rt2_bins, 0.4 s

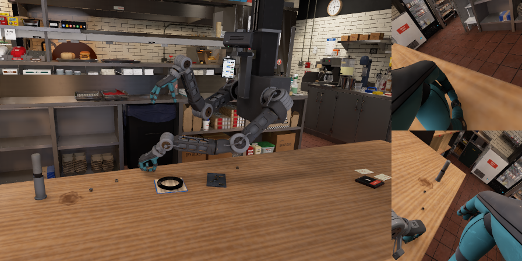R 597 13 373, 0 0 -100, 100 -1 0, 96, tips 15 -12 123, 21 106 124, 4 106 125, -13 107 122. L 702 62 8, -3 -12 -99, -87 50 -4, 4, tips 18 -33 107, 18 -59 108, 7 -45 63, -10 -42 56. Base. Camera 1023 1426 623, -38 -88 -27, -92 39 3

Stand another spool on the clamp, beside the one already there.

0 128 128 128 128 128 128 0 128 128 128 128 128 128 128 128 128 128 128 128 130 131 131 175 103 125 255 128 128 128 128 128 128 128 127 127 127 128 128 128 128 128
